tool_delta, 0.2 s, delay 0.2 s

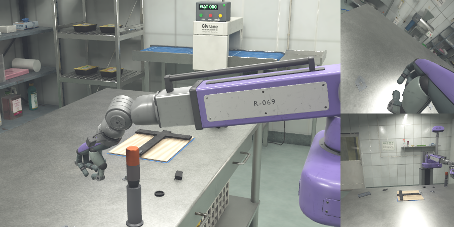R -213 520 1152, 0 100 0, -75 0 66, 3, tips 17 32 104, 18 64 105, 6 36 86, -9 32 78, -18 32 71. Base. Camera 652, 0 28 96, 100 1 0

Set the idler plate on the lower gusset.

R530468563501500508501t500500500i500500500m500500500r500500500l500500500 B500500500
